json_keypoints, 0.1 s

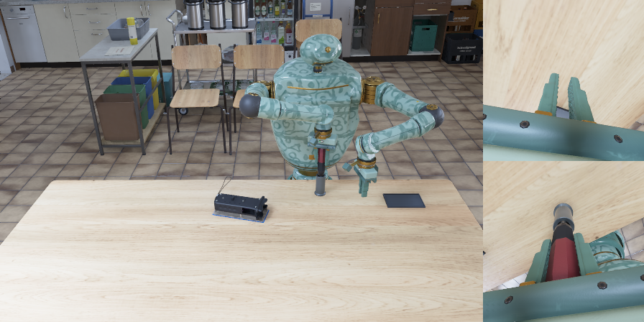R 342 0 156, -3 1 -100, -33 -94 0, 30. L 482 144 94, 0 0 -100, -99 -17 0, 15. Base. Camera 1987 -254 1078, -87 -4 -48, -2 100 -4
{"right": {"points": [345.6, -0.8, 276.2, 349.9, 23.7, 156.2, 333.6, -23.1, 156.3]}, "left": {"points": [482.2, 144.1, 214.1, 465.1, 140.9, 94.0, 499.4, 146.9, 94.1]}, "base": [0.0, 0.0, 0.000]}

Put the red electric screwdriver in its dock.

{"right": {"points": [345.1, -0.5, 275.2, 344.6, 10.0, 155.3, 338.1, -8.9, 155.3]}, "left": {"points": [482.1, 143.9, 214.2, 465.0, 140.8, 94.2, 499.3, 146.8, 94.2]}, "base": [0.0, 0.1, 0.000]}
